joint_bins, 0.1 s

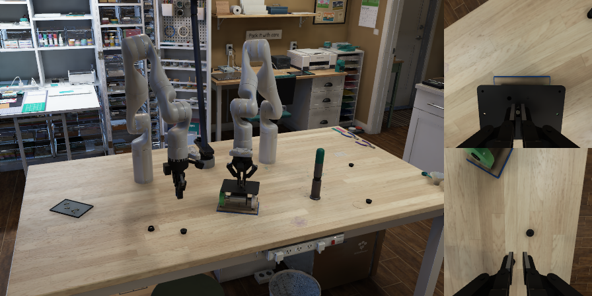R joints -4 29 -18 98 11 54 72, 505 -267 160, 1 0 -100, 100 1 1, 15. L joints 45 37 11 87 -8 57 -3, 462 6 137, 0 0 -100, -48 -88 0, 6. Camera 1773 -578 891, -86 33 -39, 35 94 1

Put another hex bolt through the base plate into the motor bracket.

128 128 128 128 128 128 128 45 128 128 128 128 128 127 128 1
